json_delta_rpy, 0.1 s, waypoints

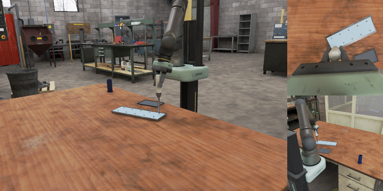R 532 377 934, 34 -1 -94, -1 -100 1, 30. Base. Camera 1337 1317 1209, -58 -77 -26, -79 61 -3

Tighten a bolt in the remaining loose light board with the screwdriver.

{"arm": {"position": {"x": 0.2, "y": 2.3, "z": -0.2}, "grip": 0.00}, "base": {"forward": 0.0, "left": 0.3, "turn_left": 0.0}}
